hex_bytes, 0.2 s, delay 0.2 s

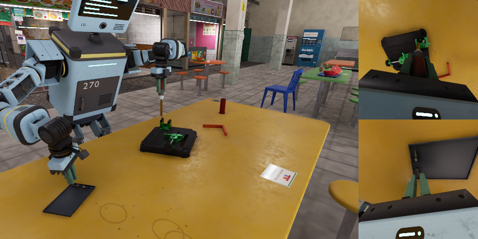R -372 486 669, 2 98 19, -6 19 -98, 10. L -90 267 1169, 0 100 0, 62 0 79, 30. Base. Camera 529, 1 35 94, 100 -3 0

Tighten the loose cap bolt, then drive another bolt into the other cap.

7F980584C7F87ED7D9E78804802819800800800FE3800800800
